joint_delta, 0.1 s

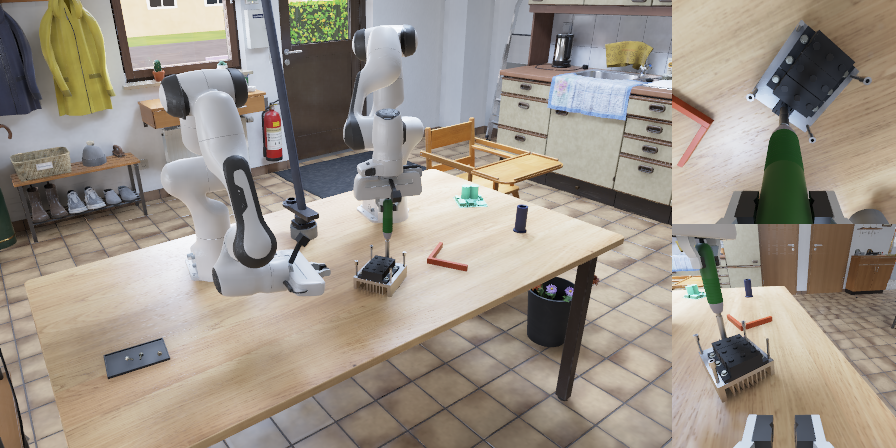R joints -12 19 4 142 89 81 19, 501 -230 159, 18 97 -14, 98 -18 0, 13. L joints 12 -8 29 144 5 42 12, 409 61 231, 3 -1 -100, -42 -91 0, 30. Camera 1548 -870 845, -76 50 -41, 56 83 -3

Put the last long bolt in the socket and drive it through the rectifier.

L500503501505499491501470
